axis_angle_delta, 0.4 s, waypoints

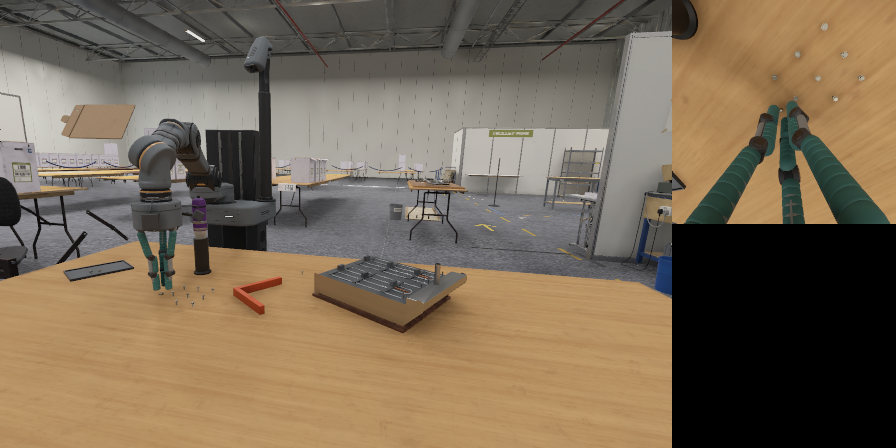R 666 213 791, 0 0 -100, 4 100 0, 14. Base. Camera 1300 749 1086, -96 -18 -19, -19 98 2

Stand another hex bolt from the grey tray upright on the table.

position: -0.1 0.1 -1.3; rotation: -0.38 0.31 0.87 1.5
